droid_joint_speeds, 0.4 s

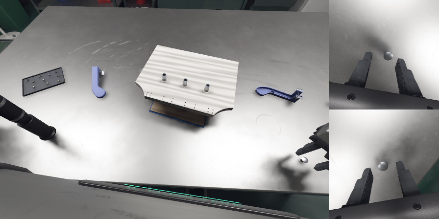R joints -43 73 28 132 -111 86 -102, 261 -369 791, 0 0 -100, -71 -71 0, 40. L joints 116 112 -121 87 -99 83 23, 225 630 798, 0 0 -100, 71 -70 0, 40. Torso joints 342. Base. Head 8 58. Camera 108 10 1201, 52 7 -85, 14 -99 0

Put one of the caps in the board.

[0.01, 0.04, -0.11, -0.04, -0.04, -0.09, 0.02, 0.64, 0.00, 0.00, 0.00, 0.00, 0.00, 0.00, 0.00, 0.64, 0.000, 0.000, 0.000, 0.000, 0.00, 0.00]
